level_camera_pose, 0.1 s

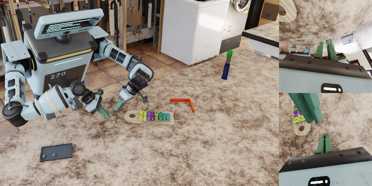R -143 800 1070, 65 76 -2, -6 2 -100, 4. L -91 755 1080, -54 84 2, -42 -26 -87, 16. Base. Camera 915, 1 53 85, 100 -3 0
R464700517565576498494502400004 L477689520446584502458474413016 B500500500

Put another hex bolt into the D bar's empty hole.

R466700518567574498497500400000 L475690518445583502457473414016
